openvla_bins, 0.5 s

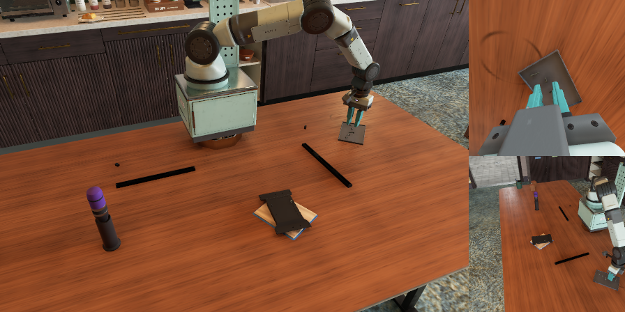R 482 -139 1364, 1 81 59, 76 38 -52, 23. Camera 1505, -1 -80 -59

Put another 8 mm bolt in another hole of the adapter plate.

128 132 131 128 121 123 39
